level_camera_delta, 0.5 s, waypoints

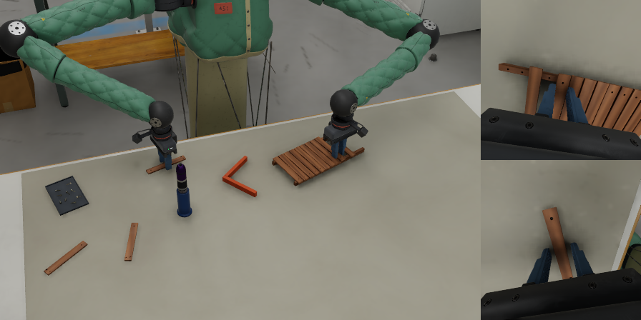R -249 1342 1444, 0 100 0, -53 0 85, 36. L 346 1321 1475, 3 100 -4, -83 0 -56, 20. Base. Camera 1357, 0 68 74, 100 -1 0

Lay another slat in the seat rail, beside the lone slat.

R500496500500500500479 L500494500500500500515 B500499500
